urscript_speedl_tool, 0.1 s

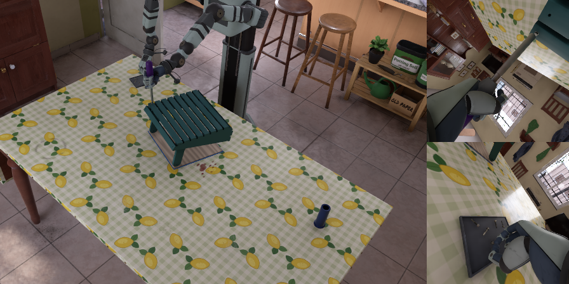R -289 1434 2056, 0 100 0, -43 0 -90, 0, tips 15 35 90, 16 45 91, 5 38 53, -8 36 47. L -215 1139 1544, -19 14 -97, 97 -14 -21, 0, tips 29 -52 87, 17 -30 59, 5 -29 58, -8 -26 55. Base. Camera 1449, 5 69 73, 100 -7 0

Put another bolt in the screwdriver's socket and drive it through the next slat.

speedl(in_tool([-0.002, 0.004, 0.003, 0.00, 0.00, 0.00]), a=5) # right
rq_move(255) # right
set_thumb([0.000, 0.000, 0.000]) # right
set_index([0.000, 0.000, 0.000]) # right
set_middle([0.000, 0.000, 0.000]) # right
set_ring([0.000, 0.000, 0.000]) # right
speedl(in_tool([0.002, -0.002, 0.007, 0.00, 0.00, 0.00]), a=5) # left
rq_move(255) # left
set_thumb([0.000, 0.000, 0.000]) # left
set_index([0.000, 0.000, 0.000]) # left
set_middle([0.000, 0.000, 0.000]) # left
set_ring([0.000, 0.000, 0.000]) # left
set_base([0.000, 0.000, 0.00])
